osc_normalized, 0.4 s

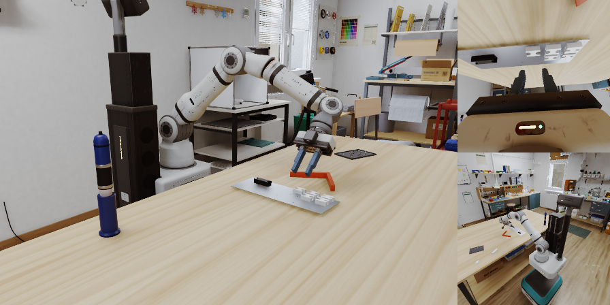R -16 -630 836, -71 2 -71, -3 -100 0, 34. Base. Camera -913 -1100 1147, 74 62 -25, 64 -77 0

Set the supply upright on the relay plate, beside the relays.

[0.000, 0.000, 0.000, 0.000, 0.000, 0.000, 0.38, -0.043, 0.000, 0.000]
